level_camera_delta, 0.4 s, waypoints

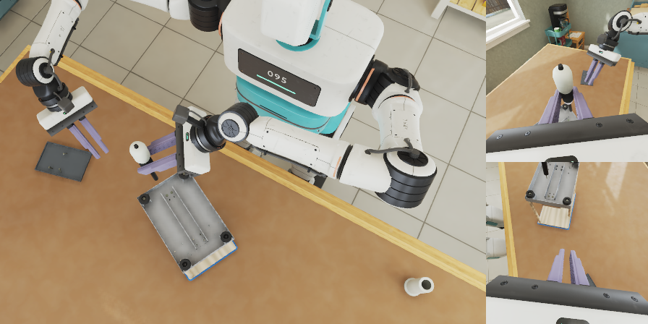R -373 1041 407, 32 86 -39, -80 3 -61, 15. L -209 865 313, -78 62 -7, -9 1 100, 29. Base. Camera 1220, 0 94 34, 100 0 0

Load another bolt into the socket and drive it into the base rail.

R437517528551568521495 L528554477500490500471 B499500500
